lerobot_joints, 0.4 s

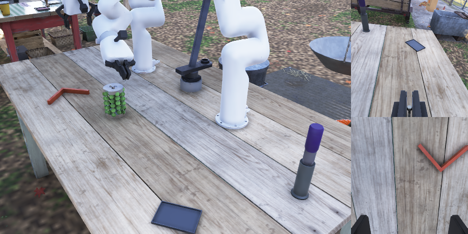R joints 70 -51 -46 132 -33 89 -52, 381 -309 291, -1 0 -100, 100 0 -1, 89. L joints 97 28 -48 109 -29 97 144, 399 131 221, 15 90 -41, 98 -9 16, 6. Camera 860 1068 644, -50 -70 -51, -81 59 0
{"right_j1.pos": 69.9, "right_j2.pos": -50.9, "right_j3.pos": -45.5, "right_j4.pos": 132.4, "right_j5.pos": -33.4, "right_j6.pos": 88.7, "right_j7.pos": -51.7, "right_grip.pos": 100, "left_j1.pos": 97.0, "left_j2.pos": 27.8, "left_j3.pos": -47.8, "left_j4.pos": 108.8, "left_j5.pos": -29.3, "left_j6.pos": 96.5, "left_j7.pos": 143.8, "left_grip.pos": 7}

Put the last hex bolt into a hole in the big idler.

{"right_j1.pos": 69.9, "right_j2.pos": -50.9, "right_j3.pos": -45.5, "right_j4.pos": 132.5, "right_j5.pos": -33.5, "right_j6.pos": 88.7, "right_j7.pos": -51.7, "right_grip.pos": 100, "left_j1.pos": 103.5, "left_j2.pos": 35.3, "left_j3.pos": -44.0, "left_j4.pos": 105.9, "left_j5.pos": -34.7, "left_j6.pos": 96.3, "left_j7.pos": 141.4, "left_grip.pos": 6}
